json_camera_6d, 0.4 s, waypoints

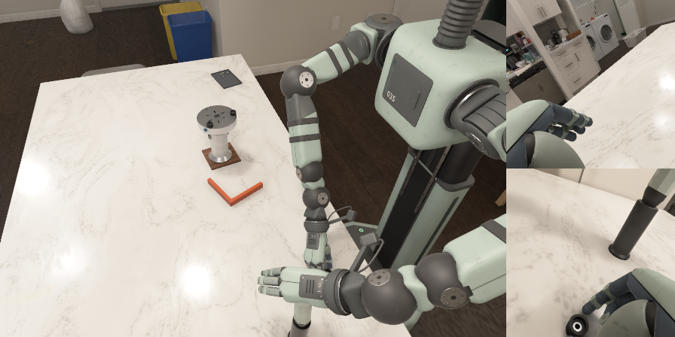R 194 273 918, 38 79 49, -48 62 -62, 16, tips 13 19 104, 12 60 106, 5 36 62, -8 34 56. L 67 202 630, -12 33 94, 98 17 7, 81, tips 13 9 104, 18 -86 105, 4 -88 105, -10 -88 102. Base. Camera 1613, -1 -71 -70
{"right": {"position": [0.194, 0.273, 0.918], "rotation": [0.791, -0.007, -0.612, -0.477, 0.619, -0.624], "gripper": 0.016, "thumb": [0.013, 0.019, 0.104], "index": [0.012, 0.060, 0.106], "middle": [0.005, 0.036, 0.062], "ring": [-0.008, 0.034, 0.056]}, "left": {"position": [0.067, 0.202, 0.630], "rotation": [0.132, -0.930, 0.344, 0.984, 0.166, 0.069], "gripper": 0.081, "thumb": [0.013, 0.009, 0.104], "index": [0.018, -0.086, 0.105], "middle": [0.004, -0.088, 0.105], "ring": [-0.010, -0.088, 0.102]}, "base": [0.000, 0.000, 0.000]}

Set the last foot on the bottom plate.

{"right": {"position": [0.194, 0.273, 0.918], "rotation": [0.791, -0.007, -0.612, -0.477, 0.619, -0.624], "gripper": 0.007, "thumb": [0.013, 0.025, 0.104], "index": [0.013, 0.050, 0.106], "middle": [0.005, 0.036, 0.062], "ring": [-0.008, 0.034, 0.056]}, "left": {"position": [0.067, 0.202, 0.630], "rotation": [0.132, -0.930, 0.344, 0.984, 0.166, 0.070], "gripper": 0.081, "thumb": [0.013, 0.010, 0.103], "index": [0.018, -0.088, 0.105], "middle": [0.004, -0.088, 0.105], "ring": [-0.010, -0.088, 0.102]}, "base": [0.000, 0.000, 0.000]}
